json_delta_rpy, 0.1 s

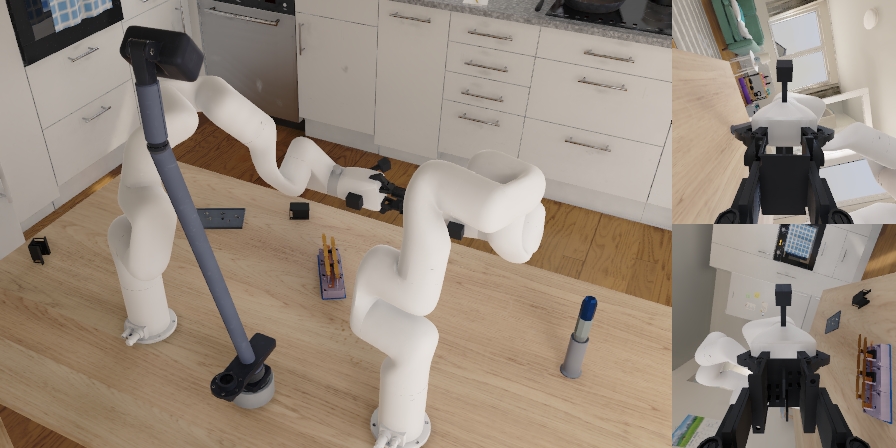R 470 -195 269, 0 100 0, 26 0 -97, 54. L 470 -139 269, 0 -100 -1, -26 -1 97, 37. Camera -847 -647 1240, 71 37 -60, 46 -89 0

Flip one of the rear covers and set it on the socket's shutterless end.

{"right": {"grip": 0.78}, "left": {"grip": 0.31}}
